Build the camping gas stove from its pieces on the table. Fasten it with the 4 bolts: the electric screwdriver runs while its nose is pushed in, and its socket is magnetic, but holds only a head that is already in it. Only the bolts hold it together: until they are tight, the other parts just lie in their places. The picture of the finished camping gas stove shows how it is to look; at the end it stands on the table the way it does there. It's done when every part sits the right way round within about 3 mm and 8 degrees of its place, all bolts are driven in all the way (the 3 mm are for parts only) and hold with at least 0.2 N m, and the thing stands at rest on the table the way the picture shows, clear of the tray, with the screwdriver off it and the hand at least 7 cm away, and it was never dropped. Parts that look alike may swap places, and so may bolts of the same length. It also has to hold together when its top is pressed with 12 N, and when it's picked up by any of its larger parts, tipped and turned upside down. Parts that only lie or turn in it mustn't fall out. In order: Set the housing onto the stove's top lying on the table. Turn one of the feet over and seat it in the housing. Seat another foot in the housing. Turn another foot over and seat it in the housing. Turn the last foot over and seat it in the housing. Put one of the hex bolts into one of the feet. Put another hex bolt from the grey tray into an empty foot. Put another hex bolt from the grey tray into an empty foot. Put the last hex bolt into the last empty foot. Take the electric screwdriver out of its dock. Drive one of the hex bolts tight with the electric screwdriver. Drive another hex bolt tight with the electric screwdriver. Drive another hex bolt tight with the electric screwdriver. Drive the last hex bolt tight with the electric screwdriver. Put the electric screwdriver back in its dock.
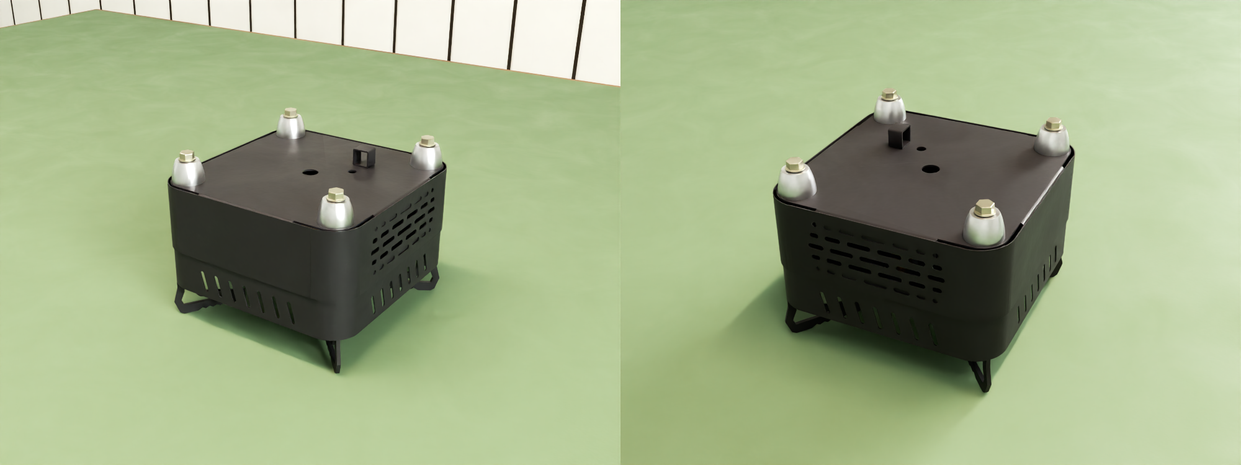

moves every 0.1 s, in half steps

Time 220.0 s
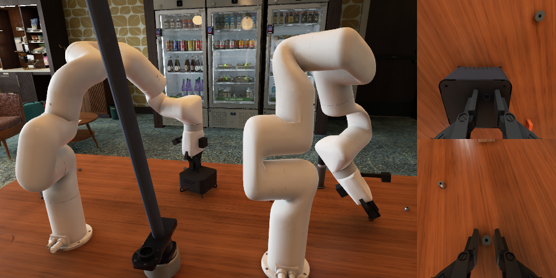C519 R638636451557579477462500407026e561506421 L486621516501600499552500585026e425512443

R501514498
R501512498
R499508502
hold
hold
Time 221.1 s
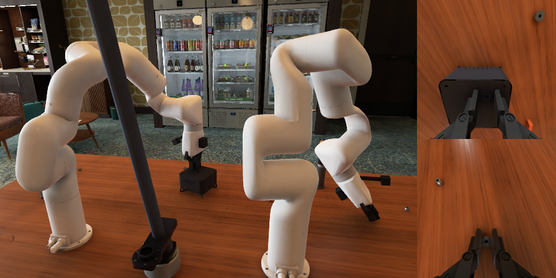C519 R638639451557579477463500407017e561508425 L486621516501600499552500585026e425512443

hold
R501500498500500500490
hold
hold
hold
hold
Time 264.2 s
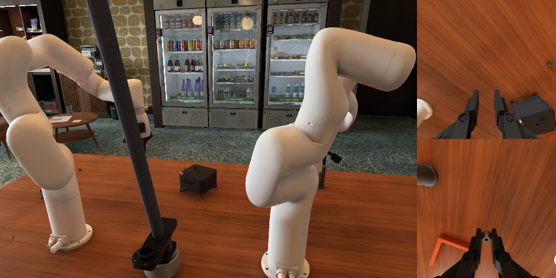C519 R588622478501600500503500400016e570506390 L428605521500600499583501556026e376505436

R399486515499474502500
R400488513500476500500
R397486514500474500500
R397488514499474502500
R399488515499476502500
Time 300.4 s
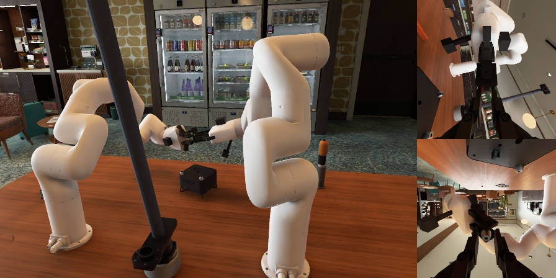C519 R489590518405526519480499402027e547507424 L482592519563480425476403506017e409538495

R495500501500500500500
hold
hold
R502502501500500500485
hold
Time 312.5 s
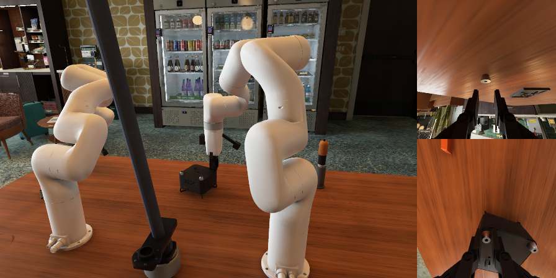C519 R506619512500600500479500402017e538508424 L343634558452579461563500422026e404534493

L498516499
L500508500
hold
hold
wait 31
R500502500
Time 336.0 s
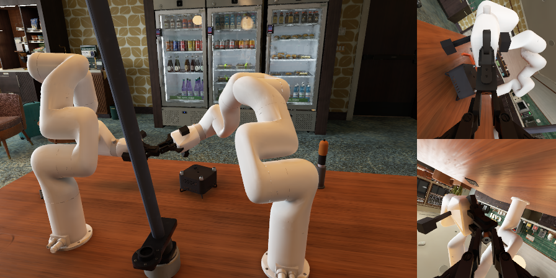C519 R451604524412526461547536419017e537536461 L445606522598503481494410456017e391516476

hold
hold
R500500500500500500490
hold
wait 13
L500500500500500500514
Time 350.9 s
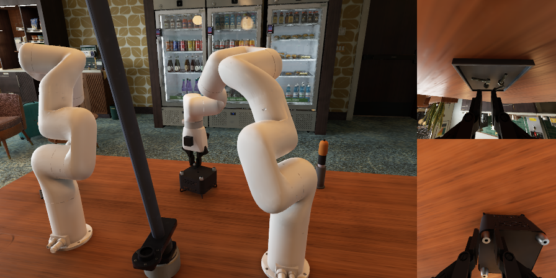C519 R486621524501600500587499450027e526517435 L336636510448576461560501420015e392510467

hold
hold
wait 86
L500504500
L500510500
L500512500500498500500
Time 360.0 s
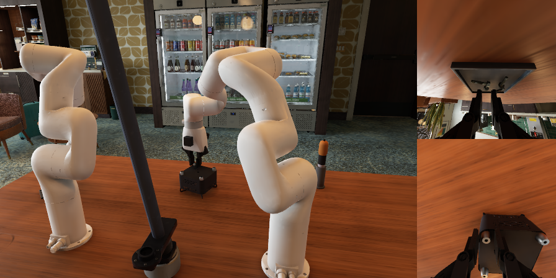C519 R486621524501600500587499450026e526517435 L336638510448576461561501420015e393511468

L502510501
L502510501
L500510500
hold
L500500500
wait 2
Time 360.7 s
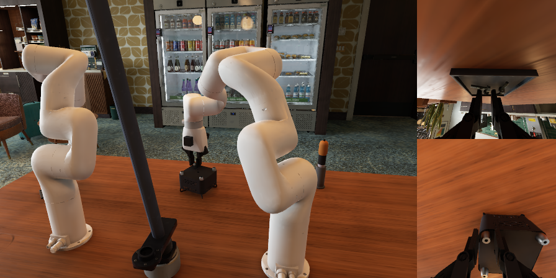C519 R486621524501600500587499450026e526517435 L336639510449577461561501421015e393512469

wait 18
L500500500500500500493
L500500500500500500493
L500500500500500500493
L500500500500500500488
hold
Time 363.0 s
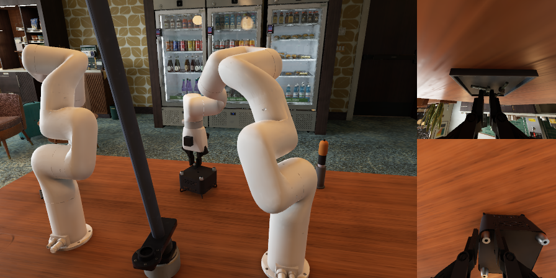C519 R486621524501600500587499450026e526517435 L336639510449576461561501421009e393512469

hold
hold
hold
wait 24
R500496500 L500496500
R500492500 L500490500
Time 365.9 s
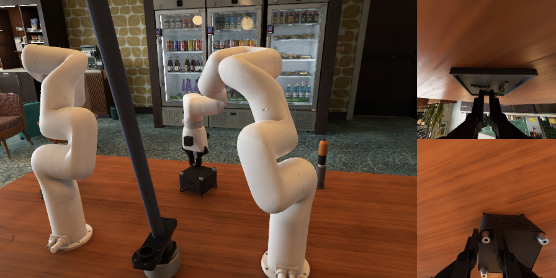C519 R486621524501600500587499450027e526517435 L336638510449577461561501421008e393512469

R501482498 L503484499
R503476495 L511476497499500497500
R506468485 L524470498498502492500
R514466471 L540470495495506488500
R520462458 L559472495491508483500
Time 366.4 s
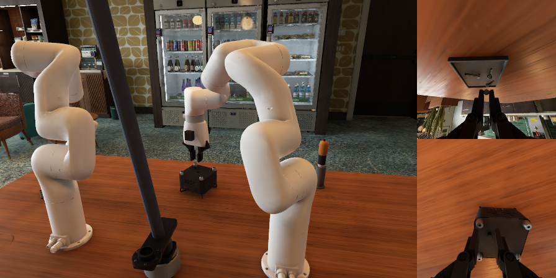C519 R489613520501600500587500450026e529513431 L343631509453579461558495419008e391508461

R528464444 L575476498491508476500
R533468431 L589480503491510472500
R538468423 L598484506490512469500
R539470421 L602486511490512469500
R540474419 L603486514491512467500
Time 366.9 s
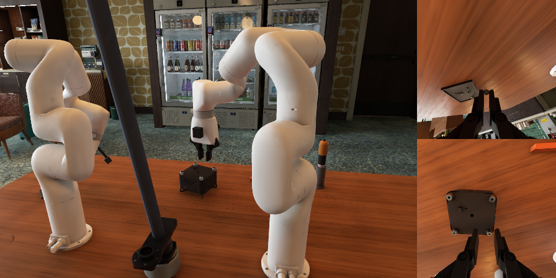C519 R498604500500600501587500450026e544505415 L368626510470586459545474414008e392506454

R541472422 L600486514493512468500
R541472422498502499500 L600488512493512468500
R541472422 L603488509494514466500
R540474419 L600488503496514467500
R537474420e573520429 L600486496499512467500
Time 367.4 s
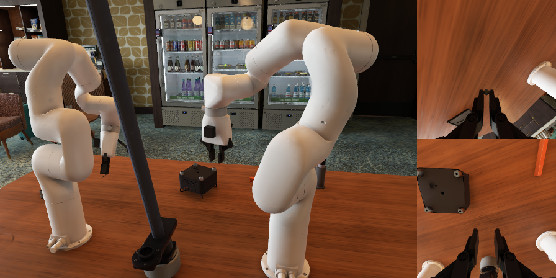C519 R510597478500600501586500450026e564504395 L396623512490590457524460412008e394505452

R538472418 L601486489499514467500
R538474423 L600486484500514468500
R537472424 L602486476500514468500
R534474430 L600484470503514467500
R526480443 L596486466503514467500
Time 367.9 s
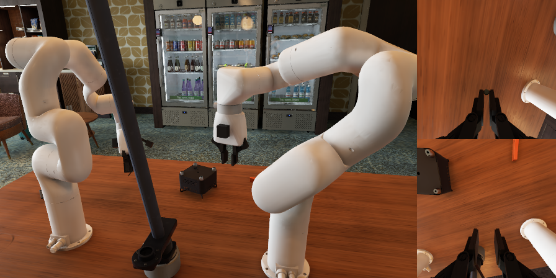C519 R519590458500600501586500450026e582515375 L422618506511590458499458409008e394504447

R521486456 L598486467504512465500
R514488471 L598486467506512466500
R509492484 L597484473507512467500
L602484476507514467500
L600484479509514468500
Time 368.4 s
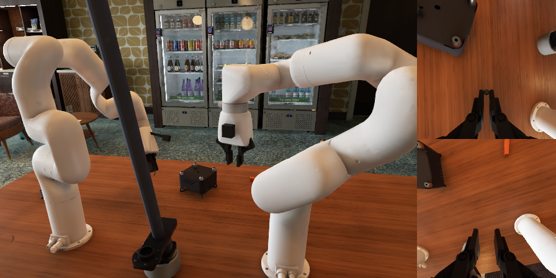C519 R522588453501600500586500450026e587521369 L449614498531586460475467409008e393503441

L602484483509512468500
L602484488511510469500
L604484489512512468500
L598486490514512469500
L593490492513510470500
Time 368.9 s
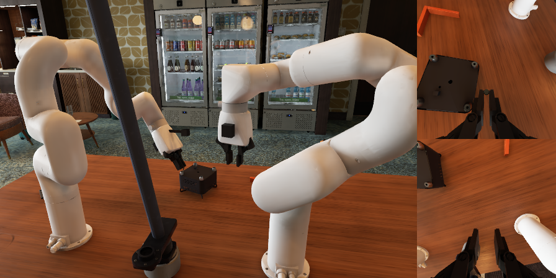C519 R522588453501600500586499450026e587520369 L476610495550578464457486411008e396504443

L581496492512508475500
L566506494509506480500
L548512498508502486500
L530518497505502491500
L514518499503500495500
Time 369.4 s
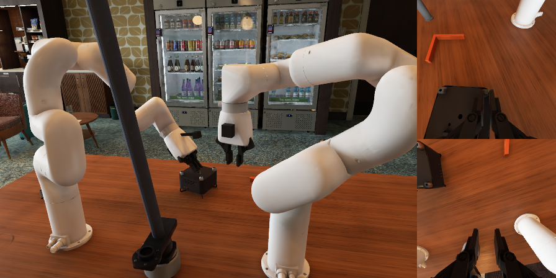C519 R522588453501600500586499450026e587520369 L490612493559573466452498412008e402505447

L505516503
L502510501
hold
L500500500
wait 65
L500502500497500501500
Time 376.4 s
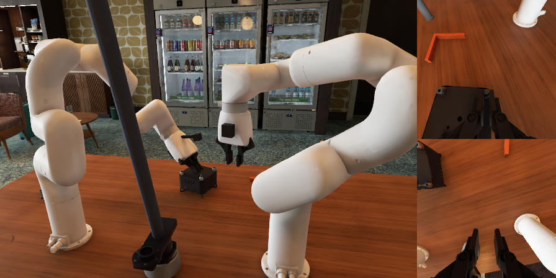C519 R522588453501600500586499450026e587520369 L490614493560573467452499412008e403505448

L499504502
L501506503497500501500
L502506501
L500508500
L500508500
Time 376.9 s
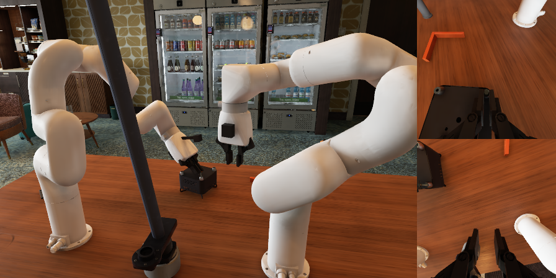C519 R522588453501600500586499450026e587520369 L490616494559573465452497412008e404506449

L500510500
L500508500
L500508500
L500508500
L498508499
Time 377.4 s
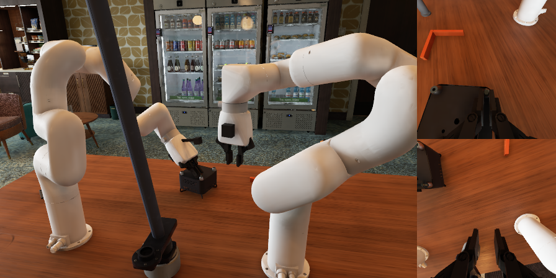C519 R522588453501600500586499450026e587520369 L490618494559573465452497412008e406506451

L498508499
hold
L500500500
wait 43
L500500500500500500514
L500500500500500500508
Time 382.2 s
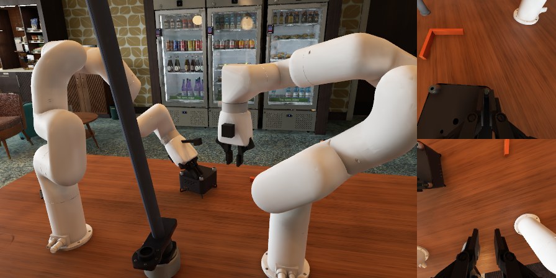C519 R522588453501600500586499450026e587520369 L490619494559573465452497412008e406507451

hold
hold
hold
hold
hold
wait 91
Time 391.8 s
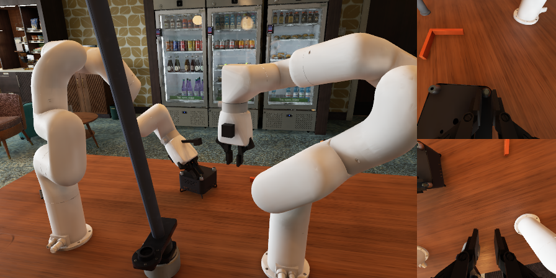C519 R522588453501600500586499450026e587520369 L490619494559573465452497412016e406507451

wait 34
L500496500
L497490501
L492484502500498500500
L484478504499496502503
L470474508499492506503
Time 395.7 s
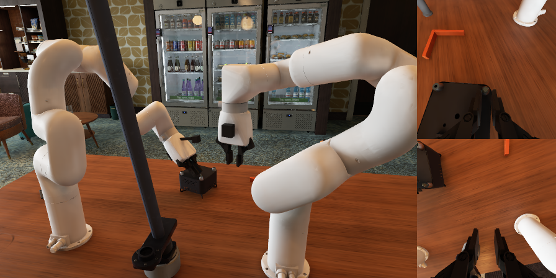C519 R522588453501600500586499450026e587520369 L488616494559573466454496411016e403506449

L456474512499486509503
L440480511500480512495
L427486511499476513500
L416492514498472515500
L411498513500468516500
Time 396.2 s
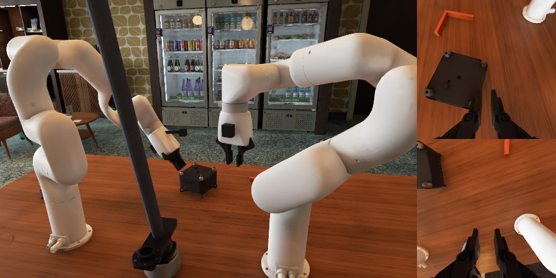C519 R522588453501600500586499450026e587520369 L471611497557579477473492404015e392503437

L410500512500468516500
L407504513500468516500
L408506516501466514500
L411506518499466513500
L412506520500466512500
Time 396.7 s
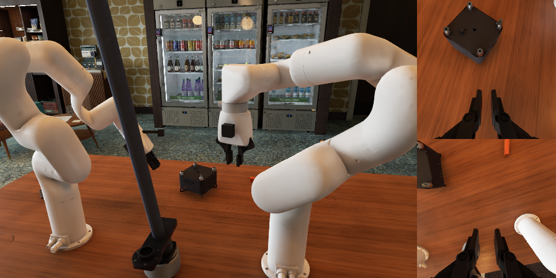C519 R522588453501600500586499450026e587520369 L446612501550586494506490401015e383505421

L413506523503466511500
L410508527503464511500
L414508533503464511500
L416510532502464508500
L415510531505464507500
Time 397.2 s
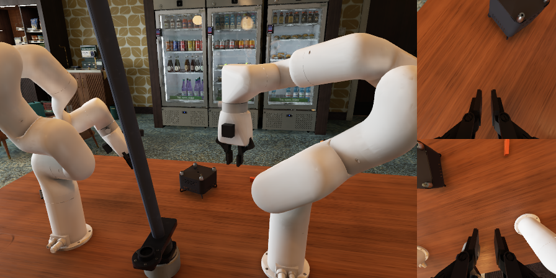C519 R522588453501600500586499450026e587520369 L422614509542590512539494408015e383507412

L411512529506464506500
L411512525504464505500
L410512519504464505500
L409512514507464504500
L410514508508464502500
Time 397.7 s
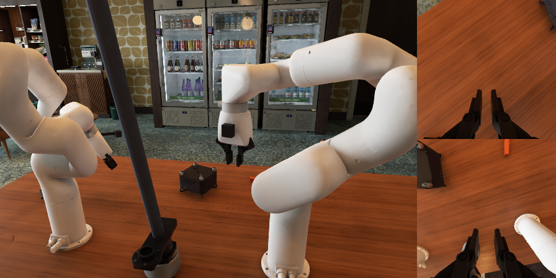C519 R522588453501600500586499450026e587520369 L398617514531591528568500426015e386508409

L409514505509464501500
L412516500509464501500
L410516496509464501500
L410518492510464499500
L412518493511464497500
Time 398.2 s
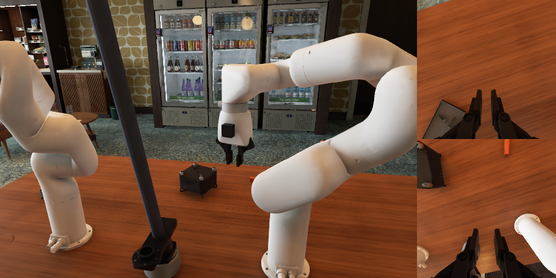C519 R522588453501600500586499450026e587520369 L373621514520587545588504453015e385508410

L411520494512464495500e461498524
L412518500512466495500
L411522502512466495500
L417524503512470495500
L433528503507474495500
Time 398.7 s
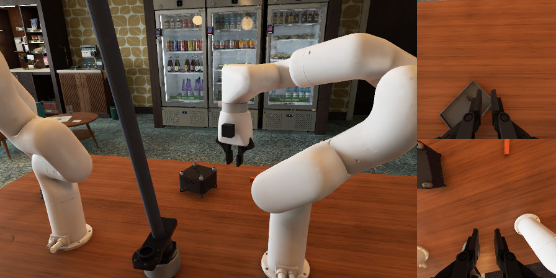C519 R522588453501600500586499450026e587520369 L349626514508580560599502483015e365511413

L448534507505478496500
L468534507504486498500
L481532505503492499500
L491522504
L496514502
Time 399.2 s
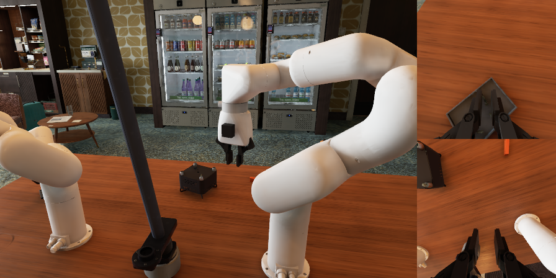C519 R522588453501600500586499450026e587520369 L340635514503578563600500495015e340530408

hold
L502500501
hold
hold
L499500502
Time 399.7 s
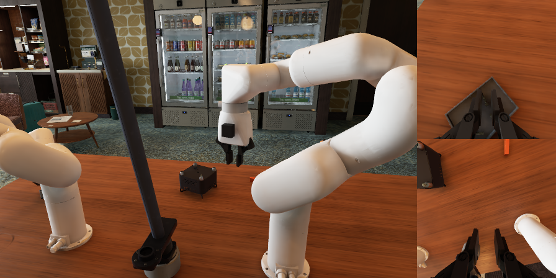C519 R522588453501600500586499450026e587520369 L340636514503578563600500495015e338532408

hold
hold
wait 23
L500502500498498499500
L501506498498496499500
L501510498497494501500
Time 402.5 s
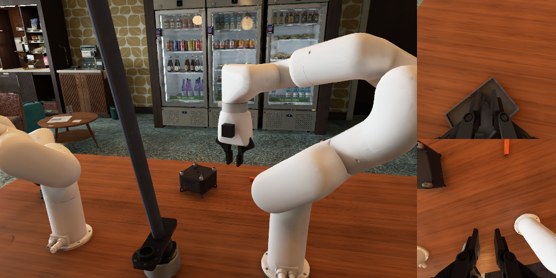C519 R522588453501600500586499450026e587520369 L340636514502578562600500497015e337533408

L497508498
L489502498
L488500497
L489500496
L488500497
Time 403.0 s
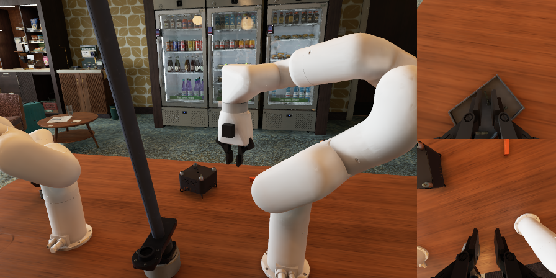C519 R522588453501600500586499450026e587520369 L338637514501579562600500498015e337533408

L488500497
L491504495
L496506495
L500508496
L501510498
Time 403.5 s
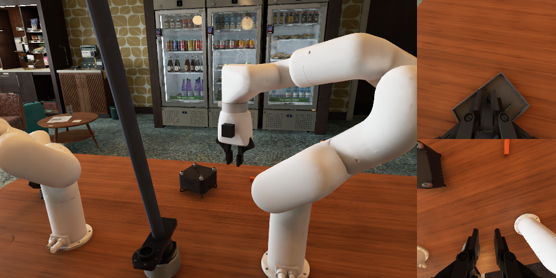C519 R522588453501600500586499450026e587520369 L336639513501579562600500498015e337533408

L502508501
L500500500
hold
hold
hold
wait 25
